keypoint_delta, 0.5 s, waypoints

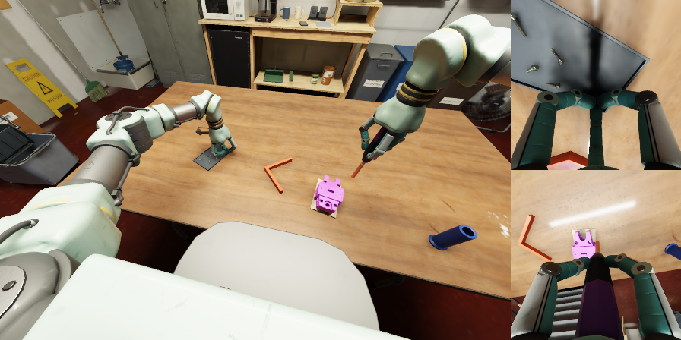R 328 337 346, -1 100 1, 55 2 -84, 26, tips 0 -18 146, 19 12 147, -19 11 146. L -137 559 555, 10 99 -2, -33 5 94, 3, tips 0 11 129, 8 -5 129, -8 -4 129. Base. Camera 560, 0 78 63, 100 0 0

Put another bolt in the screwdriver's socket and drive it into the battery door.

R500499500508500487491499512t503521488i461482471m535486476 L501504499501501496498501504t500498501i498501500m502501500 B500500500
